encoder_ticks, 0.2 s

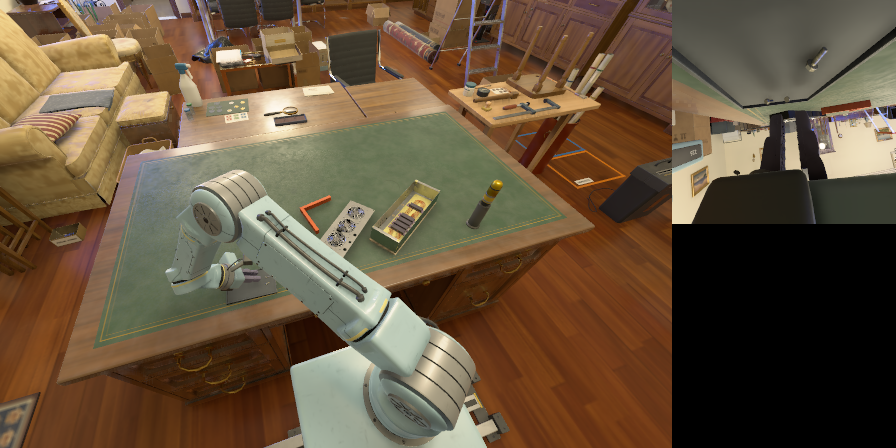R joints -36 64 17 92 -79 85 -41, 471 269 799, 16 -69 -70, 97 23 -1, 12. Torso joints 540. Base. Camera 14 161 1524, 62 -20 -76, -30 -95 0
1642,2771,2241,3090,1147,3015,1585,12,540,0,0,2048

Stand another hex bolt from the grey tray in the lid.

1623,2777,2222,3090,1131,3031,1582,12,540,0,0,2048
